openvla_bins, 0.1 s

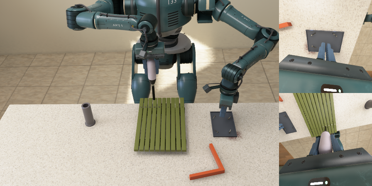R 49 -91 1264, 9 76 64, -99 2 11, 34. L 347 84 1301, 1 76 65, 25 -63 73, 6. Base. Camera 988, -9 -77 -64

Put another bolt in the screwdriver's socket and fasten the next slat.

128 128 128 128 128 128 1 130 128 125 128 150 145 21 128 128 128
